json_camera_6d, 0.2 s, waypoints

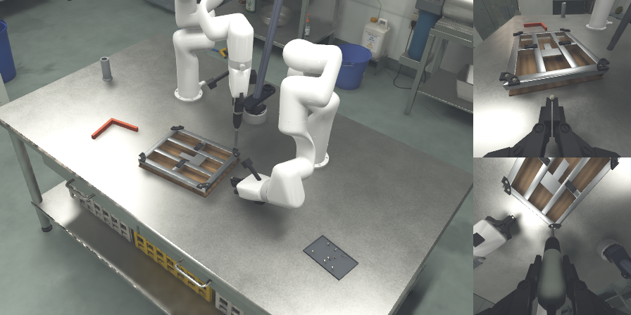R 5 -189 1662, -4 75 65, -16 -65 74, 31. L 3 89 1688, -67 -13 73, 69 -45 56, 2. Camera 1989, 3 -75 -66
{"right": {"position": [0.005, -0.189, 1.662], "rotation": [-0.987, 0.074, -0.144, -0.157, -0.652, 0.742], "gripper": 0.031}, "left": {"position": [0.003, 0.089, 1.688], "rotation": [-0.257, -0.881, -0.397, 0.695, -0.454, 0.558], "gripper": 0.002}}

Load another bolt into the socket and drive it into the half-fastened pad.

{"right": {"position": [0.005, -0.190, 1.662], "rotation": [-0.987, 0.074, -0.145, -0.158, -0.651, 0.742], "gripper": 0.000}, "left": {"position": [0.003, 0.089, 1.687], "rotation": [-0.257, -0.882, -0.394, 0.694, -0.452, 0.560], "gripper": 0.000}}
